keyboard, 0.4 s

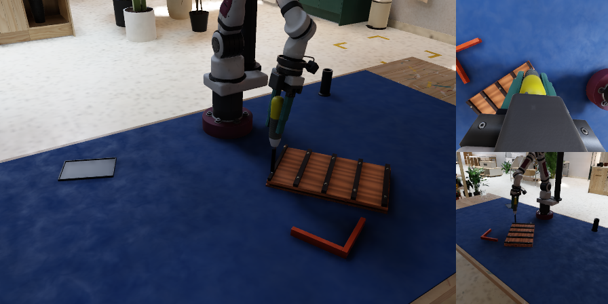R 122 478 900, -18 98 -11, -52 0 86, 33. Camera 653, 0 53 85, 100 -1 0

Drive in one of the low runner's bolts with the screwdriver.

> f1 x10
